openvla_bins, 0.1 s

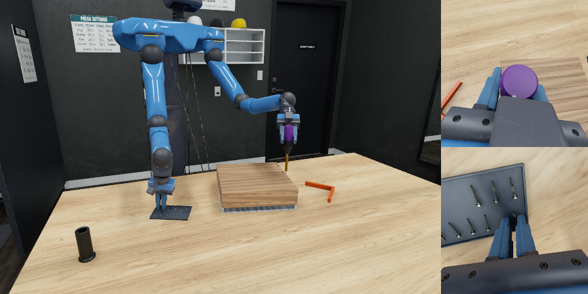R -242 235 1060, -12 88 46, -99 -14 0, 12. L 285 -30 1089, -12 84 -54, -99 -3 16, 41. Base. Camera 1317, -1 -95 -30

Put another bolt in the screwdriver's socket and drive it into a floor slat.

127 128 128 128 130 122 32 128 128 128 128 128 128 84 128 128 128
